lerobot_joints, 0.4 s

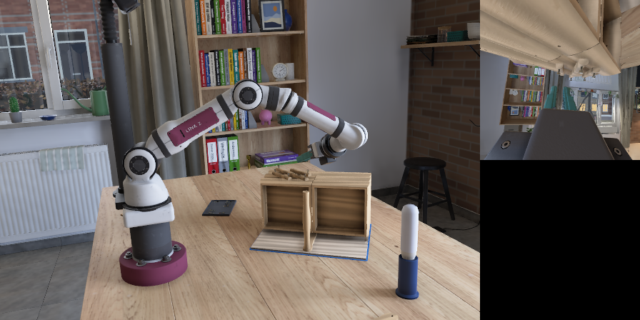R joints 13 55 66 18 118 13, 467 105 220, -17 90 -40, -98 -18 0, 12. Camera -18 -1036 523, 24 94 -23, 96 -26 -6
{"j1.pos": 12.7, "j2.pos": 55.3, "j3.pos": 65.6, "j4.pos": 18.3, "j5.pos": 117.7, "j6.pos": 12.6, "grip.pos": 15}

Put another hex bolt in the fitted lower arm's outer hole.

{"j1.pos": 2.5, "j2.pos": 46.7, "j3.pos": 68.9, "j4.pos": 11.8, "j5.pos": 107.9, "j6.pos": 22.2, "grip.pos": 23}
